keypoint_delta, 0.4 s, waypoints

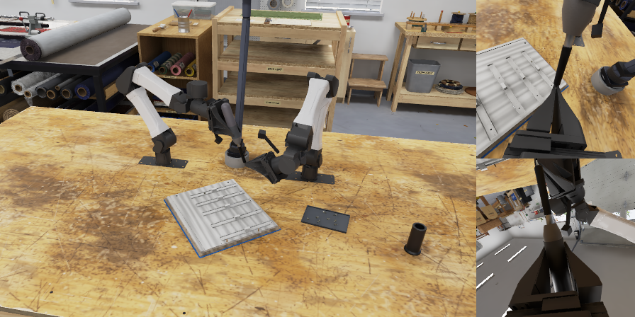R 0 558 1180, 72 0 -69, 68 -16 71, 31. L 49 674 1165, -79 55 29, 34 -1 94, 2. Camera 798, 1 49 87, 100 -2 0

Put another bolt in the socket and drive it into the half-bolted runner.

R502500502500501501495502494 L500501501498500496501500505
